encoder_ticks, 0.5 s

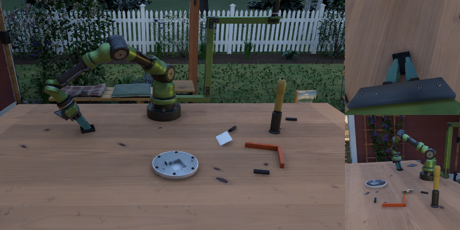R joints 34 58 -46 87 3 101 -53, 178 -336 22, -19 46 -87, 92 39 0, 19. Camera 1311 31 539, -92 1 -38, 1 100 0
2430,2703,1522,3034,2082,3201,1443,19

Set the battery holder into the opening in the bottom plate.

2430,2703,1523,3034,2082,3201,1443,10
